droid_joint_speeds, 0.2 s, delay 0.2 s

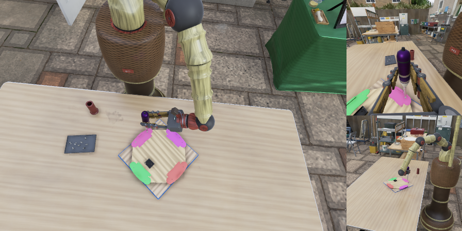R joints -39 55 31 67 -41 89 -19, 502 148 181, -10 -93 -36, -99 10 1, 34. Torso joints 359. Base. Camera 858 241 959, -45 4 -89, -7 99 8

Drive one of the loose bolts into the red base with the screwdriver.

[0.01, -0.02, 0.01, 0.02, -0.01, -0.01, 0.00, 0.84, 0.000, 0.000, 0.000, 0.00]
